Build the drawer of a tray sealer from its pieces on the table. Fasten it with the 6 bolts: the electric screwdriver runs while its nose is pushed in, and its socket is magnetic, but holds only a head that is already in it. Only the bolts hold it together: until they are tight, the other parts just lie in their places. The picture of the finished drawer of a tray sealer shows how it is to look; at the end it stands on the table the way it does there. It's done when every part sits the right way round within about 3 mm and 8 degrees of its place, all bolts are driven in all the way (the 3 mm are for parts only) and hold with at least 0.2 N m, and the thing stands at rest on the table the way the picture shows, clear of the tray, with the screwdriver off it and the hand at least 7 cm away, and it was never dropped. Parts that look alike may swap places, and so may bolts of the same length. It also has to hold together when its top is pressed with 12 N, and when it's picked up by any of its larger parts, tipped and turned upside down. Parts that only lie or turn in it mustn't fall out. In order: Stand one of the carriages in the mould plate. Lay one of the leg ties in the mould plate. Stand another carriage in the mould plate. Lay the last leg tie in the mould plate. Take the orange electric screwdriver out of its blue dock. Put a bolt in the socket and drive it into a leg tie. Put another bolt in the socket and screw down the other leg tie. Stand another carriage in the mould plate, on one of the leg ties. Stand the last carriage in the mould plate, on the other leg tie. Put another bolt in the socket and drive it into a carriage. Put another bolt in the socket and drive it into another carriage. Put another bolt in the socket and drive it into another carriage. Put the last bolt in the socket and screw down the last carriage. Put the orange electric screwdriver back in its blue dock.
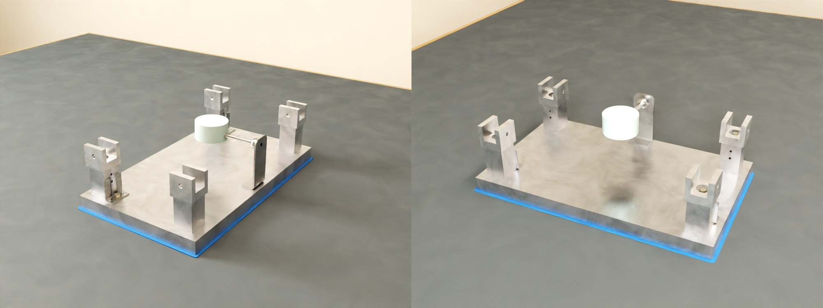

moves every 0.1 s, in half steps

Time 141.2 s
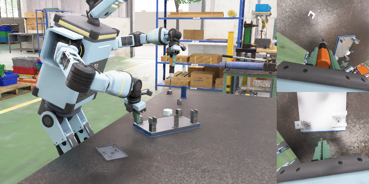C513 R499627621510593535566520428003e444557543 L553578746490593464530468410030e494537807

R545482597515466482500 L450504402481500504500
R547480597515468478500 L452498401481500504500
R541488599513470479500 L450506402483500507500
R546482598512470477500 L450502402482500506500
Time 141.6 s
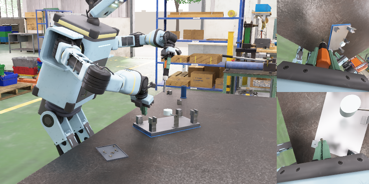C513 R509623643514587548585514449003e458561552 L542578724487587453532458415030e496538806

R546482598512470477500e563518549 L451504404481500504500e518502487
R544484595514470476500 L453502403480500505500
R539488584512474477500 L454502404482500506500
R532486563508482482500 L458506408484500505500
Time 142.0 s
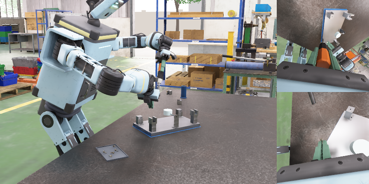C513 R518620663517580558595503469003e470565563 L531580703484580442533449421030e501539803

R519492537506490490500 L464516422488500503500
R509496516504496495500 L477522444492500502500
L487522466
hold
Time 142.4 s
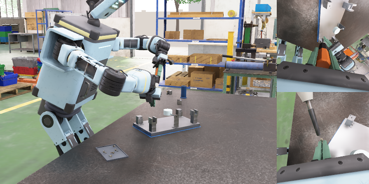C513 R520619666518578561596500472003e473566566 L527585693483577439534446423030e506542798

hold
R498500501 L500498500
hold
hold
L500498500498500501500
